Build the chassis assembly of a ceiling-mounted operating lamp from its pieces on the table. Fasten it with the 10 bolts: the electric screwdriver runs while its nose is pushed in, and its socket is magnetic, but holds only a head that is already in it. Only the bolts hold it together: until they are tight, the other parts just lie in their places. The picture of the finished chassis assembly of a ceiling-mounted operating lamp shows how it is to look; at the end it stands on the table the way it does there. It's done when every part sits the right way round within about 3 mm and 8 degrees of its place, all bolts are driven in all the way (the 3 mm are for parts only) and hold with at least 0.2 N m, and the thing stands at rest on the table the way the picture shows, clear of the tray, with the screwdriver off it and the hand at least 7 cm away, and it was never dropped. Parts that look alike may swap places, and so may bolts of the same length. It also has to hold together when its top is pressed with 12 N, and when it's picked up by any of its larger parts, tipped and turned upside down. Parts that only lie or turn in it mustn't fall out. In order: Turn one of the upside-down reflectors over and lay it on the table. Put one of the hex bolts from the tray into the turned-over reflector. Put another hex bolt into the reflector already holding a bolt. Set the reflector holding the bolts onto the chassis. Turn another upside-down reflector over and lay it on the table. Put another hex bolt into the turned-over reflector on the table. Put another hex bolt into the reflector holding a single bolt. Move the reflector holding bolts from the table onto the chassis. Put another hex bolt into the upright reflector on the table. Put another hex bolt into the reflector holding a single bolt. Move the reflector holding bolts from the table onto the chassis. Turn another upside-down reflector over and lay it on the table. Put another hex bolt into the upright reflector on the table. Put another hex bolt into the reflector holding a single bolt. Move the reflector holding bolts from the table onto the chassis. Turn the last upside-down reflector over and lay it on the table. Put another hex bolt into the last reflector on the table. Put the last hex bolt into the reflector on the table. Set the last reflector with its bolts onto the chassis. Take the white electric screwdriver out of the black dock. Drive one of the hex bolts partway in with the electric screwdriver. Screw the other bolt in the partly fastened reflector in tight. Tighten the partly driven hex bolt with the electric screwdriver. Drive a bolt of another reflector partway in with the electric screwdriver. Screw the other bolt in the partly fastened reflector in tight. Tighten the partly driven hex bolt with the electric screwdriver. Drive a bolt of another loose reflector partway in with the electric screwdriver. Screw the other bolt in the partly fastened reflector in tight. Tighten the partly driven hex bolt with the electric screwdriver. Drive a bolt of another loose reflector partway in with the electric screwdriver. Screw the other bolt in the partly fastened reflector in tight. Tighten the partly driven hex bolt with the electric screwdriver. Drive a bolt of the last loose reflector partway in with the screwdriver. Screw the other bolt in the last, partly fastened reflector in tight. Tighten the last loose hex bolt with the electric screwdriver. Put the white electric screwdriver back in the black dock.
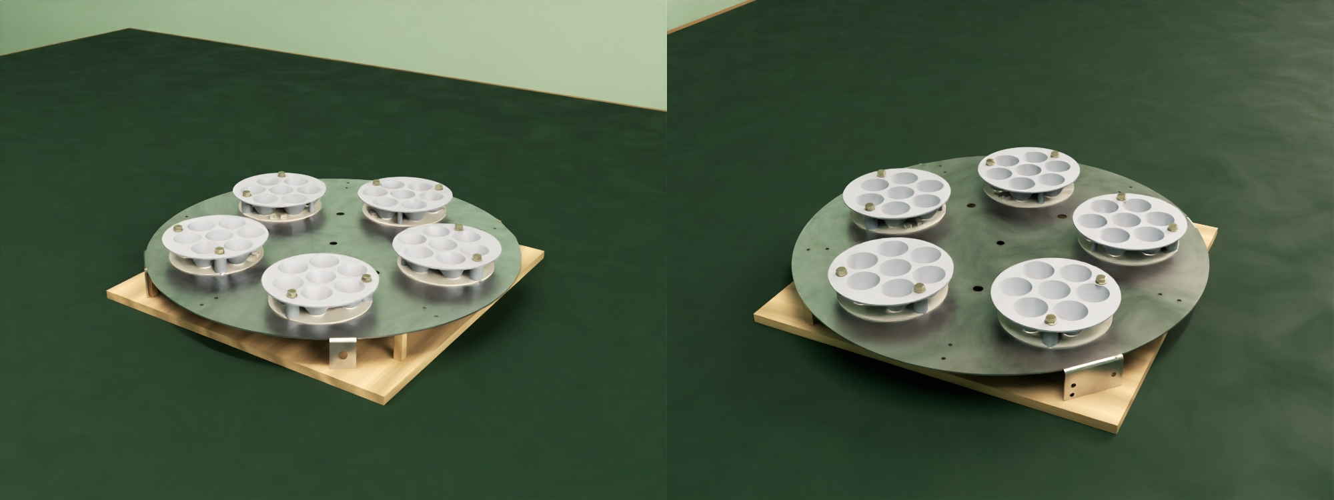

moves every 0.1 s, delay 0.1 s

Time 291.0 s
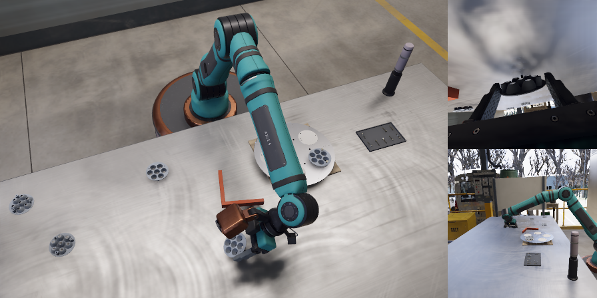C551 R512754369436577493511500401075

R510504502502500478500
R508503501502500477500
R507503501502500477500
R507503501502500477500
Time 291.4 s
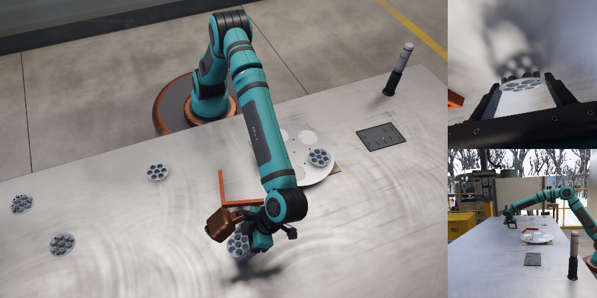C551 R515755370459591495511500401075

R505503501502500477500
R505503501502500478500
R503502501501500479500
R502502501501500481500
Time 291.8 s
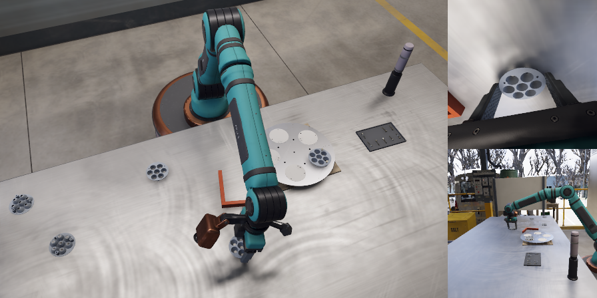C551 R517757370485599498511500401075

R500501501501500485500
R500500501501500489500
hold
hold
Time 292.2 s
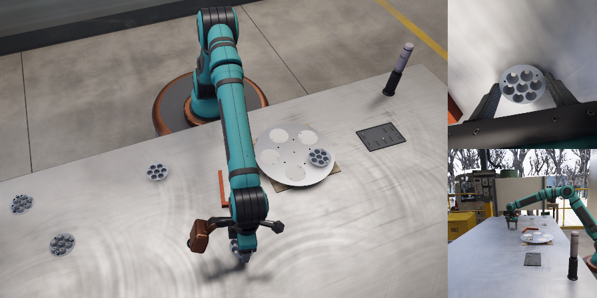C551 R518757370500600499510499401075

hold
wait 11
R499500501500500500514
R499500501500500500512
hold
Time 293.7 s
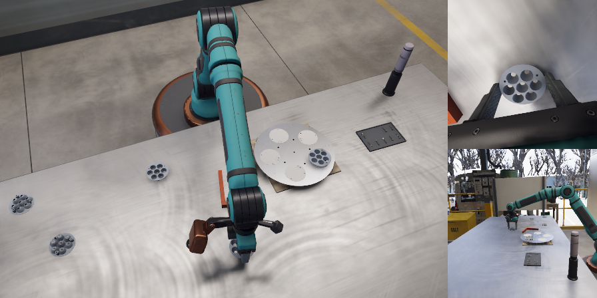C551 R518757370500600499510499401085

hold
hold
R500498501
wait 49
R500494501
R500488501500500500503
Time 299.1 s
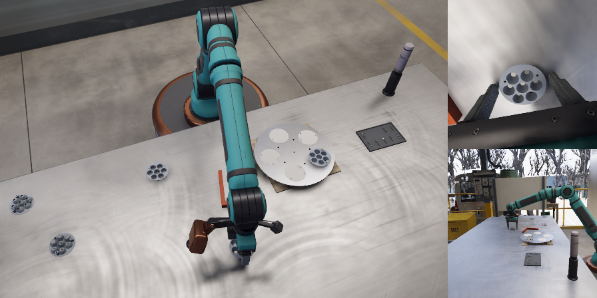C551 R518757370500600499510499401086

R502478502
R504469504500499500492
R516469512500494498500
R531478524501488497488
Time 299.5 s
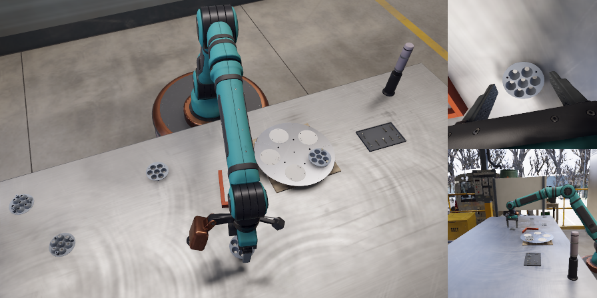C551 R519750370500600499511499401089

R545488534501483495500
R551494538501481495483
R553497539502481494500
R552498539502481495496
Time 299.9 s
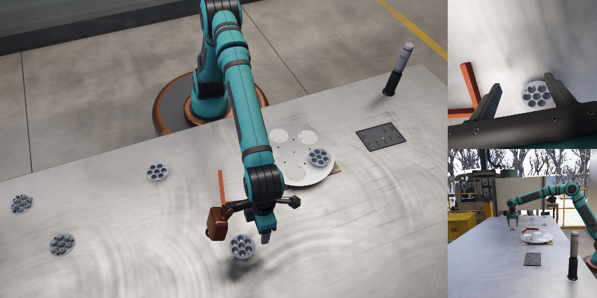C551 R534746382505600501531499405072

R552498540503481494500
R552497540503481495495
R552497540503481494500
R551497540503481495496
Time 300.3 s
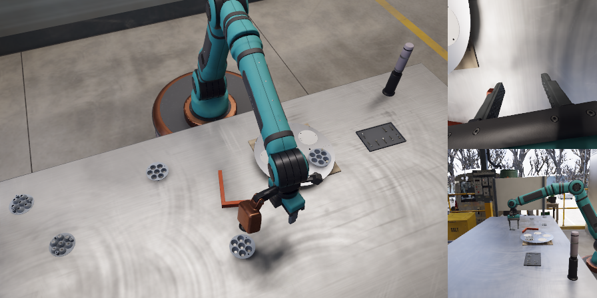C551 R551745394510599505550500413063

R551497540503481495500
R551498541504480495496
R552499540505480495500
R551499541505481496495
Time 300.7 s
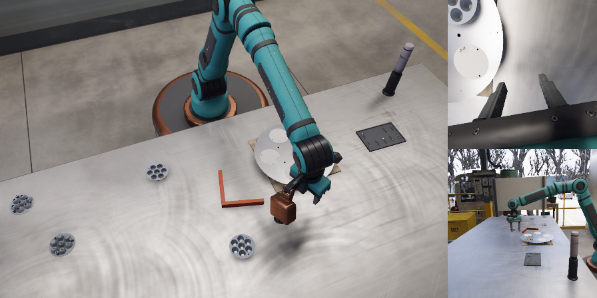C551 R572745410513598513571499430055

R551499541505481496500
R550499541505481496496
R550499541505481496500
R550499540505481497496
